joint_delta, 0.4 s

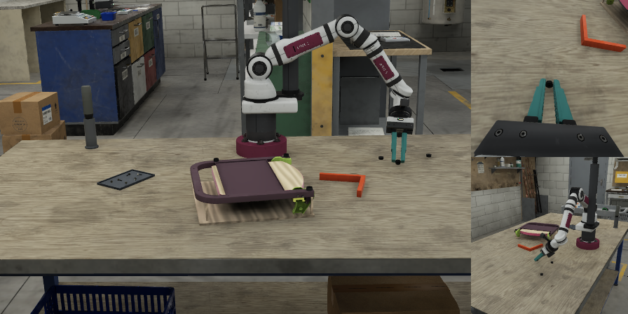R joints -89 60 86 -74 70 -62, 176 422 28, 71 -14 -69, -16 -99 4, 15. Camera 2108 45 635, -95 -6 -29, -5 100 -3

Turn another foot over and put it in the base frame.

R450593421374677525496
